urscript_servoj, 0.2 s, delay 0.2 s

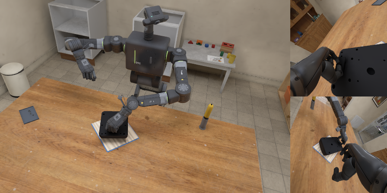R joints 74 76 -46 118 109 -79 -16, 379 -270 294, 0 0 -100, 50 87 0, 31, tips 16 16 107, 16 78 108, 6 44 74, -10 40 66, -22 39 60. L joints 84 20 -94 84 55 -45 42, 571 -42 96, 8 -8 -99, -80 60 -11, 0, tips 18 -36 106, 19 -54 108, 7 -45 63, -10 -43 56, -22 -42 51. Torso joints 264. Base. Camera 1379 324 1126, -75 -17 -65, -28 96 7
servoj([1.2858, 1.3226, -0.7956, 2.0660, 1.8943, -1.3733, -0.2865]) # right
rq_move(174) # right
set_thumb([0.016, 0.016, 0.107]) # right
set_index([0.016, 0.078, 0.108]) # right
set_middle([0.006, 0.044, 0.074]) # right
set_ring([-0.010, 0.040, 0.066]) # right
set_little([-0.022, 0.039, 0.060]) # right
servoj([1.4584, 0.3405, -1.6379, 1.4663, 0.9532, -0.7870, 0.7308]) # left
rq_move(255) # left
set_thumb([0.018, -0.036, 0.106]) # left
set_index([0.019, -0.054, 0.108]) # left
set_middle([0.007, -0.045, 0.063]) # left
set_ring([-0.010, -0.043, 0.056]) # left
set_little([-0.022, -0.042, 0.051]) # left
set_torso([0.264])
set_base([0.000, 0.000, 0.0000])

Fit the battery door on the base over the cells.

servoj([1.2849, 1.3233, -0.7958, 2.0654, 1.8950, -1.3725, -0.2882]) # right
set_middle([0.006, 0.044, 0.073]) # right
set_little([-0.021, 0.039, 0.060]) # right
servoj([1.4464, 0.3402, -1.6389, 1.4634, 0.9356, -0.7793, 0.7398]) # left
set_thumb([0.018, -0.041, 0.104]) # left
set_index([0.020, -0.048, 0.104]) # left
set_middle([0.007, -0.044, 0.063]) # left
set_ring([-0.011, -0.043, 0.056]) # left
set_little([-0.021, -0.042, 0.051]) # left
set_base([0.000, 0.000, -0.0001])
